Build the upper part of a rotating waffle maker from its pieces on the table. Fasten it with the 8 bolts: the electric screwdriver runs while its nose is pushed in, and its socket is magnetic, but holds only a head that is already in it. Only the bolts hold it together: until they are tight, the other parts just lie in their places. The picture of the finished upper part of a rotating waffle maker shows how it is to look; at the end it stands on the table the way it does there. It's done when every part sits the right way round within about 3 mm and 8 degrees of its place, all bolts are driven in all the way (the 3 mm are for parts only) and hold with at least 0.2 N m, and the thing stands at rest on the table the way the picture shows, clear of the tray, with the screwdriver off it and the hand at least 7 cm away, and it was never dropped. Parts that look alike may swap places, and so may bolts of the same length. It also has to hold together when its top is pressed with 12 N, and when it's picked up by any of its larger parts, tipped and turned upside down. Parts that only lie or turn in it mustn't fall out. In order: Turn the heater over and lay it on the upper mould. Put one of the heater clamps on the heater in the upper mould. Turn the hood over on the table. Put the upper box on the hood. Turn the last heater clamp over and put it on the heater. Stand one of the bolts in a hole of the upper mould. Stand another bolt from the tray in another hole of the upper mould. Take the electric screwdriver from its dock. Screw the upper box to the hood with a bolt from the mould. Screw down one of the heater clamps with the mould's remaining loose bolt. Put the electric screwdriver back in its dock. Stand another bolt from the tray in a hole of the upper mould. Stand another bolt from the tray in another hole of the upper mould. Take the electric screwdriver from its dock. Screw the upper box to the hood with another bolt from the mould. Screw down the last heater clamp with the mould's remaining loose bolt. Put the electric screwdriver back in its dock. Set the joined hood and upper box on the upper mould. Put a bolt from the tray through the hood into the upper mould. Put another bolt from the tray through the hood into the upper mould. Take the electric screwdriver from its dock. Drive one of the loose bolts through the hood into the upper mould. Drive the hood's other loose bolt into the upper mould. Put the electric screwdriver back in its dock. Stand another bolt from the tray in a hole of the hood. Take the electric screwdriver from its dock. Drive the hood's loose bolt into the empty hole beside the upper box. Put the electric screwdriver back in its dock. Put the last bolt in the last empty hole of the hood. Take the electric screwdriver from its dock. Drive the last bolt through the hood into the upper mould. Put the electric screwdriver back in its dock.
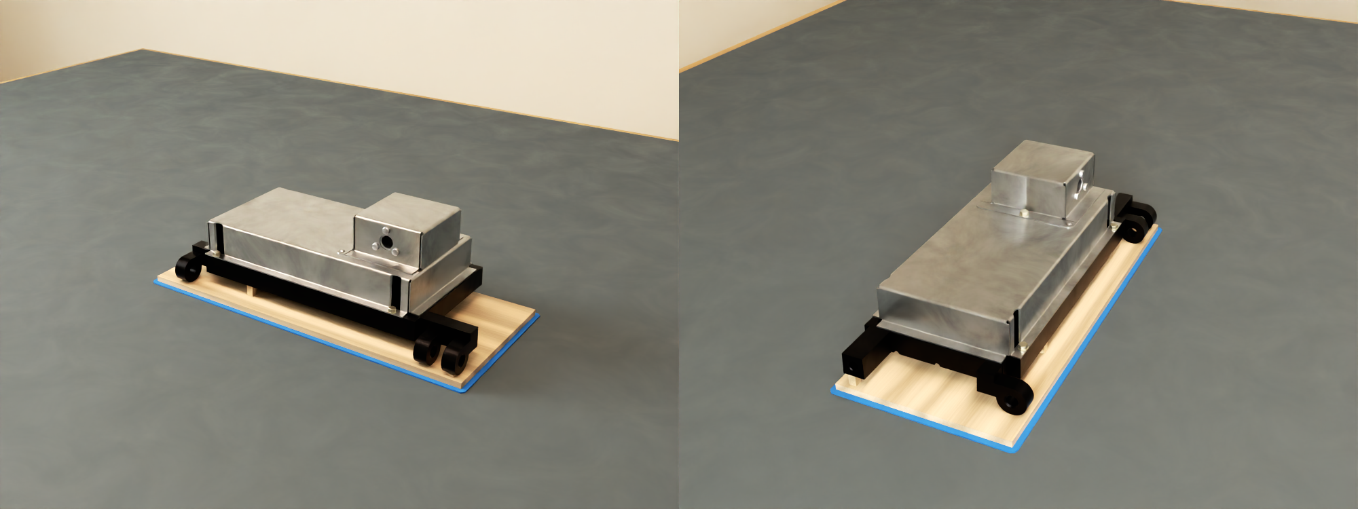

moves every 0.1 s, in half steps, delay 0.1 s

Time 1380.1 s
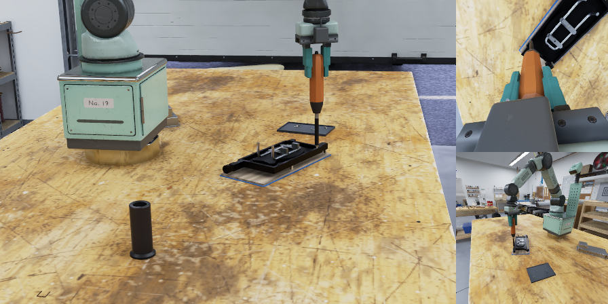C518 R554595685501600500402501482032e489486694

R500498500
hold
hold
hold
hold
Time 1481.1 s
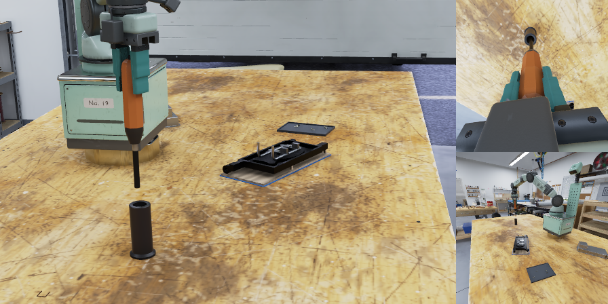C518 R459572551500600500425500566032e454496630

hold
hold
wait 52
R502502501
R502508501
R502518501
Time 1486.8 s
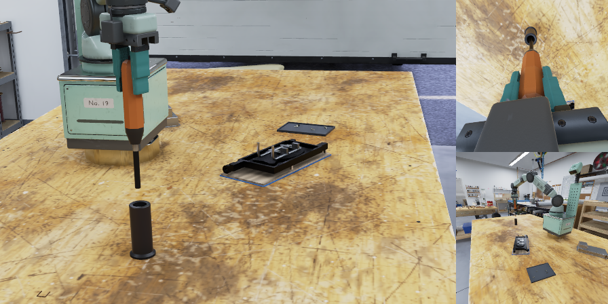C518 R459573551500600500425500566032e454496630

R500528500
R501540498
R501548498
R503554500
R502556501
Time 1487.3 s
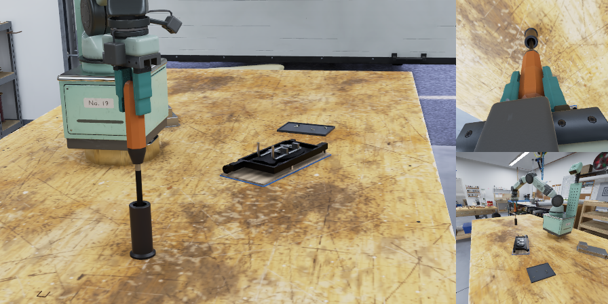C518 R459584551501600500425500566032e456499628

R502556501
R499554502
R499542502
R499530502
R500514500
